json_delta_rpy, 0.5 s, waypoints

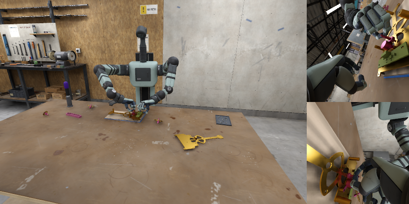R 539 -40 47, 30 50 -81, -77 63 10, 0, tips 15 30 91, 16 43 92, 6 37 56, -9 35 50. L 626 31 71, 56 -28 -78, -38 75 -54, 8, tips 15 -25 91, 15 -54 92, 5 -36 62, -8 -34 55. Base. Camera 1662 139 526, -94 -3 -34, -3 100 0

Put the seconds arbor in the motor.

{"right": {"position": {"x": 1.1, "y": -0.3, "z": 1.2}, "rotation": {"roll": 0.0, "pitch": 0.1, "yaw": 1.0}, "thumb": {"thumb_x": 1.0, "thumb_y": 3.0, "thumb_z": -1.0}, "index": {"index_x": -0.1, "index_y": -2.9, "index_z": -2.0}, "middle": {"middle_x": 0.0, "middle_y": 0.0, "middle_z": 0.3}, "ring": {"ring_x": 0.0, "ring_y": -0.5, "ring_z": 0.5}}, "left": {"position": {"x": 0.0, "y": -0.2, "z": -0.1}, "rotation": {"roll": 0.1, "pitch": 0.0, "yaw": 0.0}, "grip": 0.11, "thumb": {"thumb_x": -0.3, "thumb_y": 0.6, "thumb_z": 0.0}, "index": {"index_x": 0.6, "index_y": 0.8, "index_z": -0.1}, "middle": {"middle_x": 0.0, "middle_y": -0.1, "middle_z": 0.2}, "ring": {"ring_x": 0.0, "ring_y": 0.0, "ring_z": 0.1}}, "base": {"forward": -0.1, "left": -0.1, "turn_left": 0.0}}
